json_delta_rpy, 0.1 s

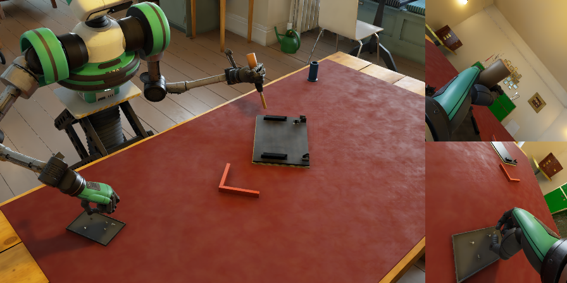R 496 -285 808, 0 -1 -100, 33 94 -1, 5, tips 17 32 107, 18 62 108, 6 43 74, -10 41 66, -21 39 60. L 391 441 984, 66 -70 28, -62 -71 -32, 0, tips 14 -48 121, 23 -43 123, 5 -46 123, -9 -34 65, -21 -36 66. Base. Camera 1409 -653 1720, -62 54 -58, 66 75 0

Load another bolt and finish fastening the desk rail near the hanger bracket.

{"right": {"position": {"x": -1.8, "y": -0.4, "z": 2.6}, "rotation": {"roll": 0.3, "pitch": -0.3, "yaw": -4.3}}}
